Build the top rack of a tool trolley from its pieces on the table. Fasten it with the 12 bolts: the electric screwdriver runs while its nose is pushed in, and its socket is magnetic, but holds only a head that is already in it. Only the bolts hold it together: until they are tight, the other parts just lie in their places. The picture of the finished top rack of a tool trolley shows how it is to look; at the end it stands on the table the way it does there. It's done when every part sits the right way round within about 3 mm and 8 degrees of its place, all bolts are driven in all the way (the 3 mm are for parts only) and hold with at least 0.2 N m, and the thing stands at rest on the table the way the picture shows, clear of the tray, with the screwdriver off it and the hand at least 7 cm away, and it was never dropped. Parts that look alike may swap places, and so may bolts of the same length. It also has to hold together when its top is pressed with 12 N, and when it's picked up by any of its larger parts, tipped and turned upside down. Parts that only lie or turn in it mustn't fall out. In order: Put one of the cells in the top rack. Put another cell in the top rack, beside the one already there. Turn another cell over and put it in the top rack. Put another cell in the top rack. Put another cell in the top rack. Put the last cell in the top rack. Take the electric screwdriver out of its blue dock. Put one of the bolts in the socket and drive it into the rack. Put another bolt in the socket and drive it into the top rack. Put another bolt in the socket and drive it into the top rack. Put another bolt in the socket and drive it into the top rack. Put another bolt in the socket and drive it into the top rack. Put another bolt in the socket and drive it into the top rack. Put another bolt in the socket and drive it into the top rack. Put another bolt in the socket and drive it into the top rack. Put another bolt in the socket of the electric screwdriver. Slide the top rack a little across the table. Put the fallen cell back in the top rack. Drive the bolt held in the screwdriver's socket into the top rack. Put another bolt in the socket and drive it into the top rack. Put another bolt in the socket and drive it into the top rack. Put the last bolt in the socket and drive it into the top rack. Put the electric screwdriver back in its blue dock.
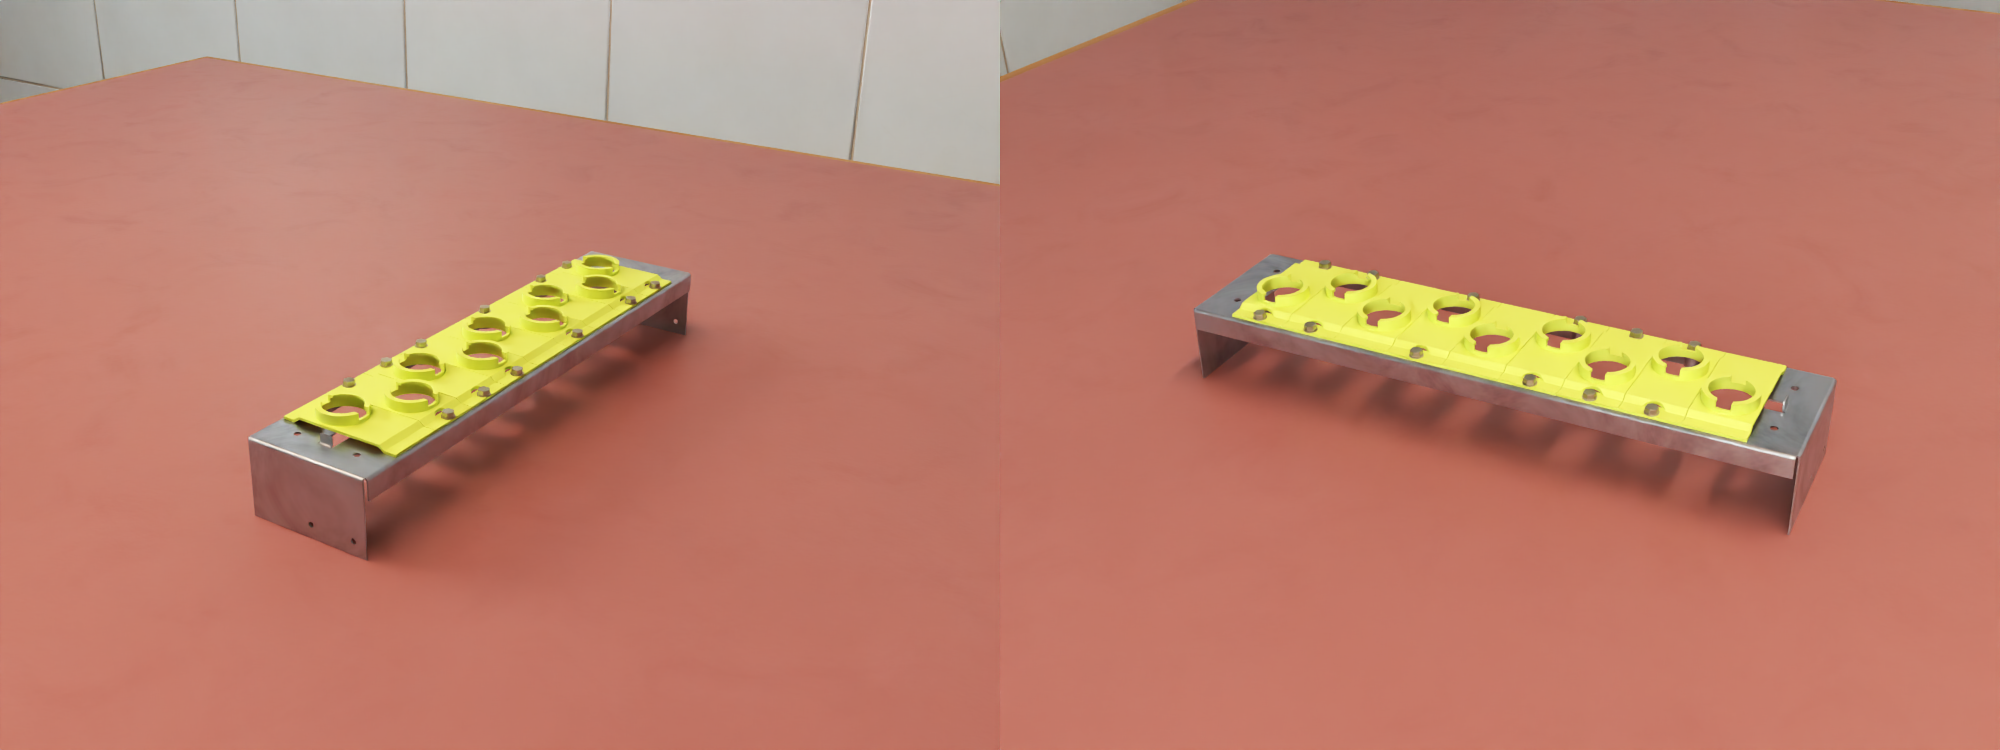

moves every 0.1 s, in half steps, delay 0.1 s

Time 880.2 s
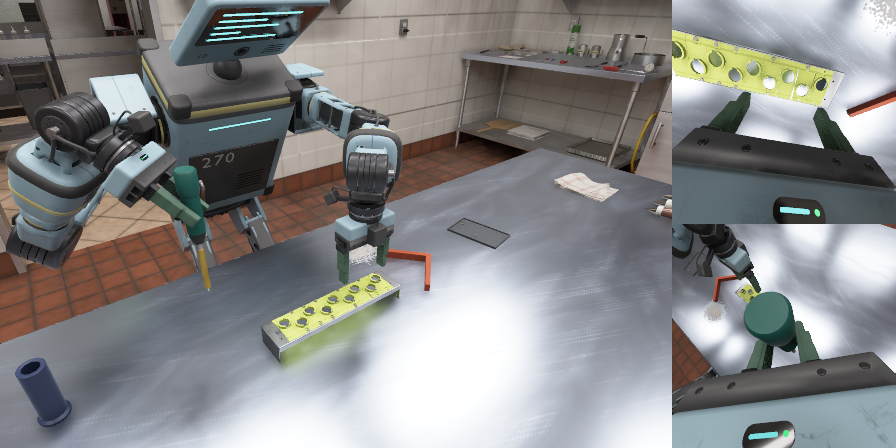C530 R446578392573568496495500400030e362601412 L513625418499600500580501561089e518575495

hold
hold
hold
hold
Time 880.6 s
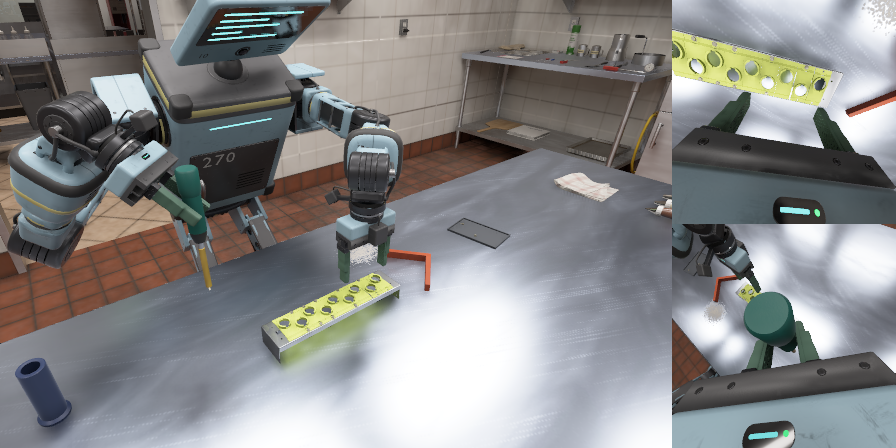C530 R446578392573568496495500400030e362601412 L513625418499600500580501561089e518575495

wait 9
L500502500
L500508500
L500518500
L500528500
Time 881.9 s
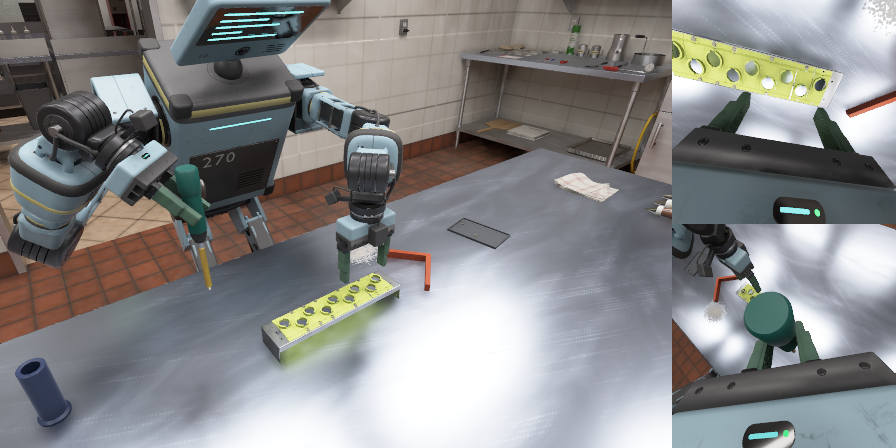C530 R446578392573568496495500400030e362601412 L513626418499600500580501561089e518576495

L498536499
L498538499
L498530499
L500520500
